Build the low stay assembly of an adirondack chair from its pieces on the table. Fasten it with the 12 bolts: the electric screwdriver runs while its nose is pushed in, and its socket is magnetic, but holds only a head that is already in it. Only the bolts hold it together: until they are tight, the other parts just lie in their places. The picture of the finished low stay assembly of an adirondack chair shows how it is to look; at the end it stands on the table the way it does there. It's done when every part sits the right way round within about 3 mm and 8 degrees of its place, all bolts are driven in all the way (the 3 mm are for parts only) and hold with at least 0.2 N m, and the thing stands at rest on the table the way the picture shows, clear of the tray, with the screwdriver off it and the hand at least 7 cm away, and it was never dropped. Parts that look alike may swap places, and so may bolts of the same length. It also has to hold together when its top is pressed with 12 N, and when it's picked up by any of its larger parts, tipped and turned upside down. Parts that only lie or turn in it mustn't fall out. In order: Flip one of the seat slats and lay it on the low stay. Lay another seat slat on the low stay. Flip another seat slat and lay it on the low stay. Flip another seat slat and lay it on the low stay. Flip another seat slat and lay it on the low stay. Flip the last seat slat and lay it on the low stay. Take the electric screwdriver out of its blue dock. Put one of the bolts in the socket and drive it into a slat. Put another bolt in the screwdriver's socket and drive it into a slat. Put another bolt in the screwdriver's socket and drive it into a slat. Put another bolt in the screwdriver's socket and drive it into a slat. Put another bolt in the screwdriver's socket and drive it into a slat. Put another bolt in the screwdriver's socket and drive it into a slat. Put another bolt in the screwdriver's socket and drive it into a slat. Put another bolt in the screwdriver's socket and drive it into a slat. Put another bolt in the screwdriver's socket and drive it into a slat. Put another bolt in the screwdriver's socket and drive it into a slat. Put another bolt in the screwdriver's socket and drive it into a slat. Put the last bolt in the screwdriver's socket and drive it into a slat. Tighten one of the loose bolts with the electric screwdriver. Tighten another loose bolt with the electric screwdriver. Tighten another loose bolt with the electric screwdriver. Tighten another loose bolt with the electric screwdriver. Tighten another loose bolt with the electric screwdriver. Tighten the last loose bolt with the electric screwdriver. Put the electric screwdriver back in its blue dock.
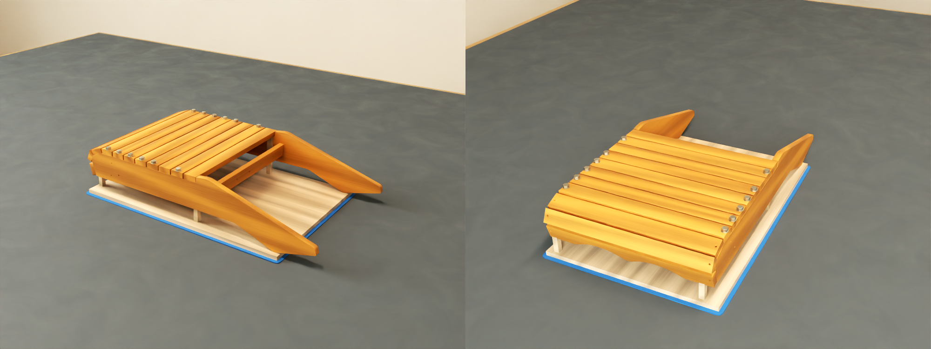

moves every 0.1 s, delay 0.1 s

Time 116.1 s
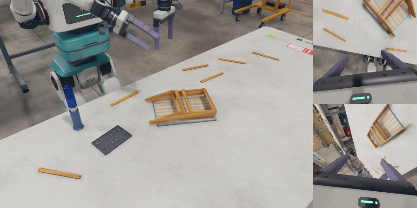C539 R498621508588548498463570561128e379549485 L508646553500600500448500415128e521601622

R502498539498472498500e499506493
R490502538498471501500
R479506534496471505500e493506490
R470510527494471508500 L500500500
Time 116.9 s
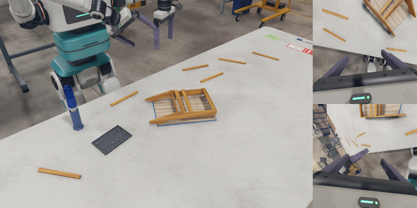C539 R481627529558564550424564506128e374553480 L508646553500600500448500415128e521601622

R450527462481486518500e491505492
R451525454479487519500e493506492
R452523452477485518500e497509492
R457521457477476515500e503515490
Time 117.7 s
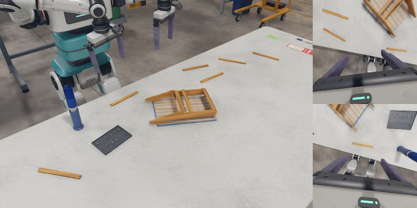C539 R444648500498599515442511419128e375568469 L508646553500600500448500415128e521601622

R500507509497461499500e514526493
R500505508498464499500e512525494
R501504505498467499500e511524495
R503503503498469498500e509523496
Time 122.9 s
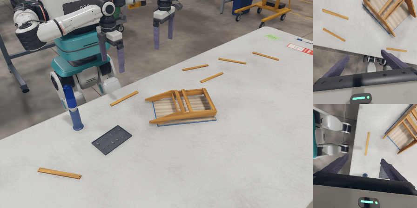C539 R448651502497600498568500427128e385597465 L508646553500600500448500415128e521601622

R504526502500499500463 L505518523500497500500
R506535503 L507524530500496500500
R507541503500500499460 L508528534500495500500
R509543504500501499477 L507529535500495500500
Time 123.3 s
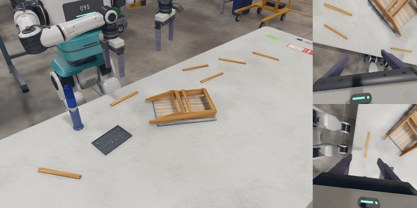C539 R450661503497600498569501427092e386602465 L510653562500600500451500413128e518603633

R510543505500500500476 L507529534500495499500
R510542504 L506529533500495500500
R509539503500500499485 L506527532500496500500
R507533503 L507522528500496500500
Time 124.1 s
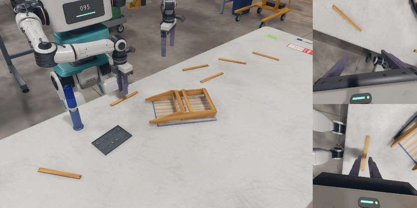C539 R457693506497600497568500427028e392618470 L515675588500600500462501407128e503601661

hold
L500500500
hold
hold
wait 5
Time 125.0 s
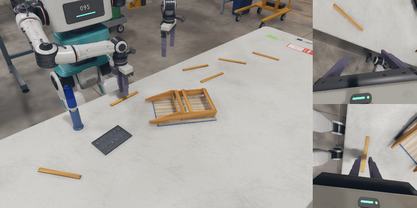C539 R457694506498600497568499427028e392618470 L515675588501600501462501407128e503601661

R504503503
R511507509
R514509513
R513509512
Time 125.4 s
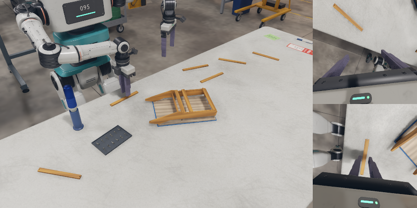C539 R461696510497600497568500427028e396620473 L515675588501600501462501407128e503601661

R509509509500501500500
R505510506
R503510503
R502509501
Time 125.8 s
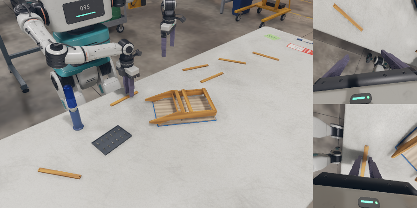C539 R463700512497600497568500426028e399622476 L515675588501600501462501407128e503601661

R501506500
hold
hold
hold
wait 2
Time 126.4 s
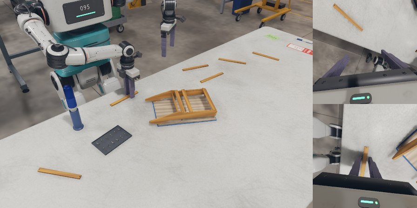C539 R464702512497600497568499426028e399623477 L515675588501600501462501407128e503601661

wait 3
R500500500500500500495
hold
hold
R500500500500500500495
hold
R500500500500500500495
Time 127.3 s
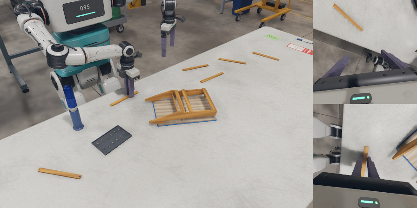C539 R464702512497600497568499426019e399623477 L515675588501600501462501407128e503601661

hold
R500500500500500500495
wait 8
R500498500 L498499497499499501493
R500489500 L492495488496495505500
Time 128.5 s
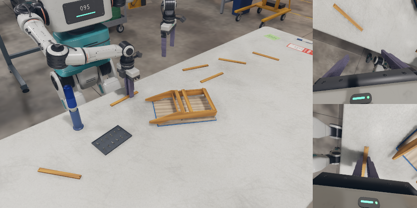C539 R464702513497600497568499427016e399623477 L515675588500600500463500407128e503601661

R499477499502500498500 L485490478493492510483
R498467498505500494500 L477485468490489514500
R498462498509500489500 L472481461489486517472
R499462497513501485500 L471478458490486519500
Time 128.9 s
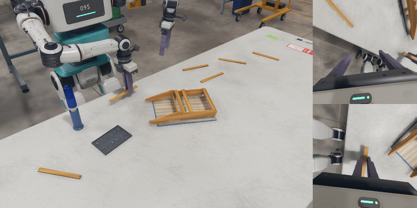C539 R463691512504600502568499426016e395619473 L507670577485598488477484404102e505602659

R499463496515501483500 L471477458490487520490
R498463496516501482500 L471477460491487521500
R497462496516501481500 L471477462492487522489
R497461496516500481500 L472477462492488523500
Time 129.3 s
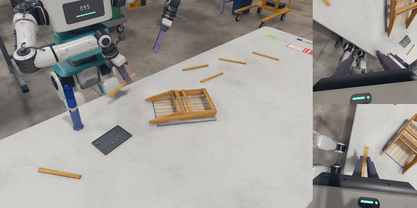C539 R463674511530592523566497425016e376619462 L493660559461587469505468405081e509603654

R496460497516500481500 L474476461493489523489
R496460496516500482500 L473476461494489523500e508502486
R495459495516500482500 L472477461494490524490
R495458494516501481500 L474476462495491524500
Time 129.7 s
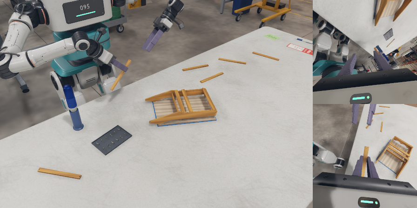C539 R461654509556569545565497424016e349624460 L479648539438562451536466413058e513606646

R495458493517501481500 L475476462496492525489
R494456493517500481500 L475476462496493525500e509510478
R493455493516500481500 L475477463496494525490
R494457493516500482500 L476476465496495525500
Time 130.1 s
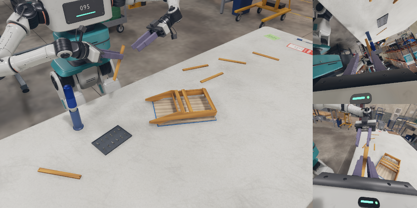C539 R458637506571542557563498423016e338629462 L469639524427537442553477418038e516609639

R496461494515500483500 L478477468497497524494
R497468495512500486500 L482481474498498520500
R497475495510500489500 L485485480498498516497
R498483497507500492500 L489489485498499512500
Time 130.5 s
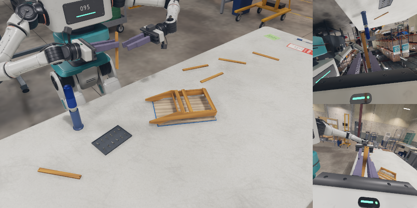C539 R456619503578510562562499422016e331638467 L459628510422507438562495422028e519618626

R499489498505500494500 L493493490499500507500
L496496495500500503500
L499499499500499501500
hold
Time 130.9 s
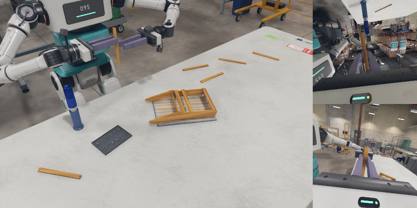C539 R456616503578503562562499422016e331640469 L457626507422501438562499422028e519620623

R500500500
hold
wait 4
L498500499
L495499496
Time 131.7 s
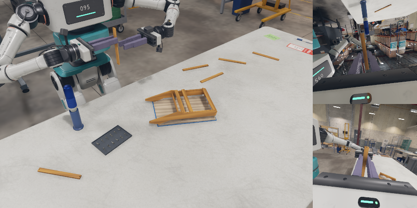C539 R456616503578504562562499422016e331640469 L457626507422501437563499422028e519620624

L492499495
L491499495501500499500
L492499494
L494498494500500499500
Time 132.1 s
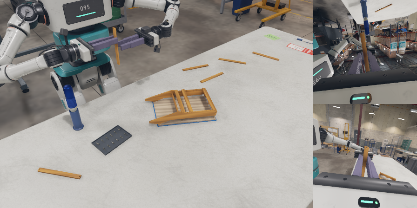C539 R456616503578504562562499422016e331640469 L453625504422502437563499422028e519621621

L496499496500500499500
L497499498
hold
L500500500
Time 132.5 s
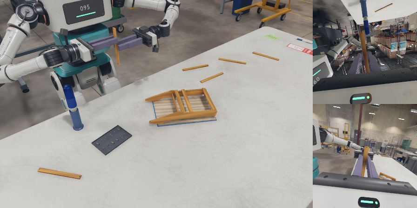C539 R456616503578504562562499422016e331640469 L452625503422503437563498422028e519620619

hold
hold
hold
hold
hold
hold
L501501500
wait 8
L500500500500500500497
hold
hold
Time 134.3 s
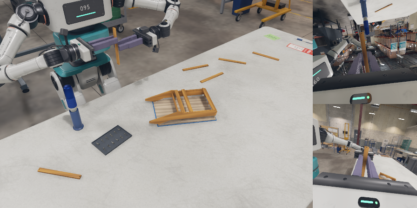C539 R456616503578504562562499422016e331640469 L453625503422503437563498422028e519621619

L500500500500500500497
L500500500500500500497
L500500500500500500497
L500500500500500500497
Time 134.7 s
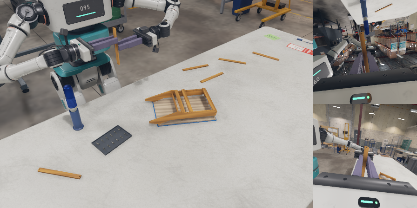C539 R456616503578504562562499422016e331640469 L453625503422503437563498422022e519621619

L500500500500500500497
L500500500500500500497
L500500500500500500497
L500500500500500500497
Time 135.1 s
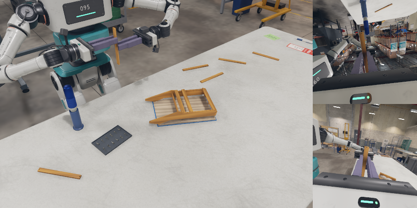C539 R456616503578504562562499422016e331640469 L453625503422503437563498422016e519621619

hold
L500500500500500500497
L500500500500500500497
L500500500500500500497
hold
L500500500500500500497
R500500500500500500515
R500500500500500500513
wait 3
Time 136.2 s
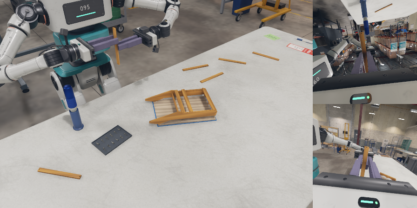C539 R456616503578504562562499422031e331640469 L453625503422503437563498422016e519621619

hold
R499500500
R496501498
R493501495
R489501491
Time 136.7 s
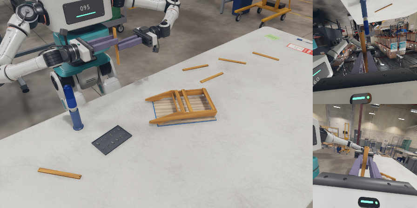C539 R455617502578504562563499422029e330640469 L453625503422503437563498422016e519621619

R488501489
R492501493
hold
R500500500500499500500
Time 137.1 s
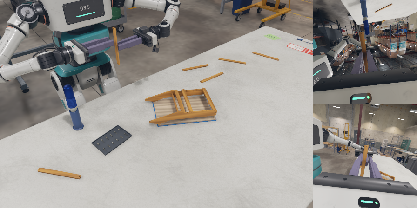C539 R451617498578504562562499422029e327640470 L453625503422503437563498422016e519621619

hold
hold
hold
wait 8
R495501496 L504501504
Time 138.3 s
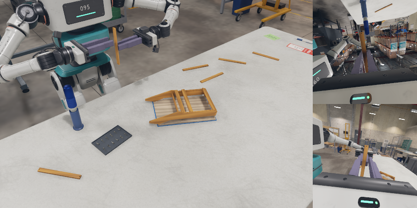C539 R451617498578504563563499422029e327640470 L453625503422503437563498422016e519621619

R486502489499500501500 L513501511501500499500e500491512
R477505484495500505500 L520507518504500494500
R473509484491500512500 L524517523509500488500
R472512485487500517500 L524525526514501484500
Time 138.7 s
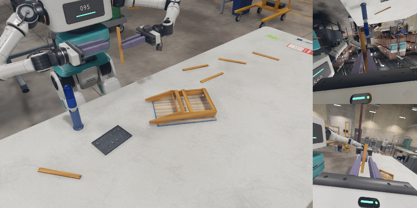C539 R444619493577511562563499422029e319633470 L459628509423511437563498422016e519614627

R472514485484500520500 L524530526516501481500
R471515484483500521500 L524531526516500479500
R471515484483500521500 L524530527516500479500
R470515485484499521500 L525530528517500479500
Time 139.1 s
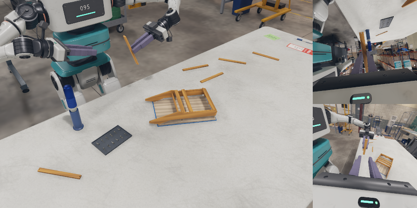C539 R431625486569547555563499422029e315620467 L470641521431546444562498422016e518606634

R469515483484499521500 L526530528517500479500
R468514482483500521500 L526530528517501479500
R468512482483500521500 L527530529517501479500
R468512483483500522500 L527528530517500479500
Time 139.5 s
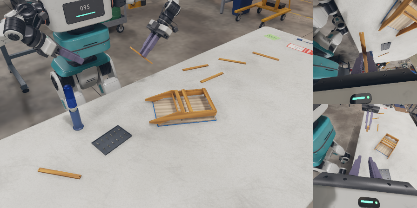C539 R417631478549578539563499422029e317613465 L481655534450577461561499421016e518603635

R468512483483500522500 L526526531517500479500e501492496
R468511482484500521500 L526526530516500480500
R469510482484499520500e510486494 L526526528516500480500
R473508484486499518500e508484495 L524524525515501482500e503498488
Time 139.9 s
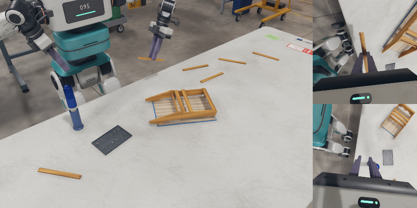C539 R404636471524595519563499422029e320609463 L492665546474594479562500421016e518601634

R478504486488500515500e507484497 L520518521512501485500
R484503489491500512500 L516512516509500488500
R489503493494500508500e504491499 L510509511506500492500
R494502496496500505500 L507506506504500496500e501504496
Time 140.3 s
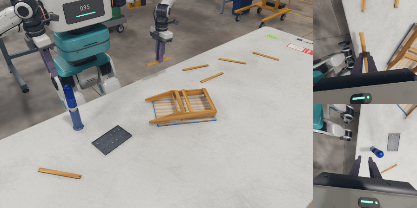C539 R394638464502600501563500423029e323603461 L501674556496600498562501421016e519600630

Re500496500 L503502503502500498500
R500500500
hold
hold
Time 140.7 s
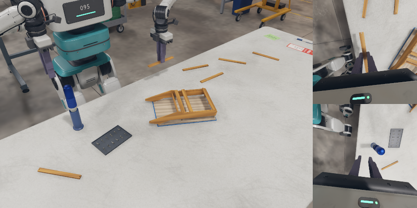C539 R392638463497600497563500423029e324601461 L503675558500600501562501421016e519600629

R500500500 L500500499 B504500498
R497500500 L499500496500501500500 B517500491
R492501499500502500500 L499500491500502500500 B532499482
R490502498501503500500 L499501487500503500500 B543499476
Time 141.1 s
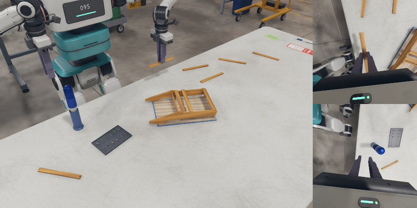C539 R392638460498600497562499421029e323601459 L505675551501600501559500419016e525600618

R491501499501503500500 L498501489 B543499476
L498500496500501500500 B535500481
R502499501500499500500 L500499504500500500500 B519500490
R508499501500497500500 L502499510500498500500 B510500500
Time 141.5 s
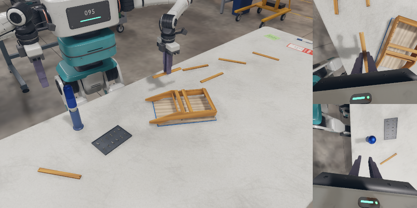C539 R391639447497600498554500416029e322601453 L512675528501600501552501415016e536599598

R513499501499496500500 L504499516499496500500 B516500511
R517500498499496500500 L505500517499496500500 B532500521
R519502496501496501500 L506502513500496501500 B543501526
R514502497501497501500 L504502509501497501500 B543501525
